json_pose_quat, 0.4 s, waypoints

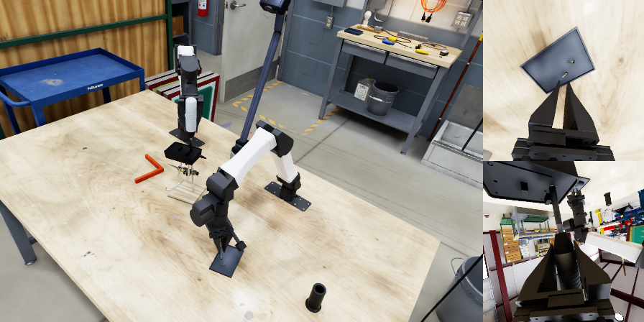R 327 8 301, 57 65 -51, -75 66 0, 36. L 474 301 37, 0 -1 -100, 90 -43 1, 13. Camera 1019 725 921, -65 -46 -60, -63 77 9
{"right": {"position": [0.327, 0.008, 0.301], "rotation": [0.451, -0.360, 0.790, 0.205], "gripper": 0.036}, "left": {"position": [0.474, 0.301, 0.037], "rotation": [0.004, 0.847, 0.532, -0.002], "gripper": 0.013}}

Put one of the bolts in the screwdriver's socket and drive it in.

{"right": {"position": [0.326, 0.013, 0.311], "rotation": [0.473, -0.357, 0.775, 0.220], "gripper": 0.026}, "left": {"rotation": [0.005, 0.846, 0.533, -0.001]}}
